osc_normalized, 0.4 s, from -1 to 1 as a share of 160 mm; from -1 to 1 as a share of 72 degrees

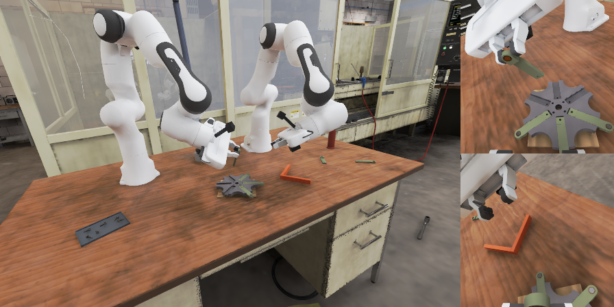R 469 -35 195, 33 81 -48, 72 -54 -42, 17. L 504 121 196, -37 -85 -38, -87 46 -20, 34. Camera 1143 -393 473, -84 42 -35, 47 88 -6

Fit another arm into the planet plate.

[-0.009, -0.130, -0.194, -0.068, 0.383, -0.196, 1.00, -0.082, 0.520, -0.107, 0.065, -0.319, -0.111, 0.15]
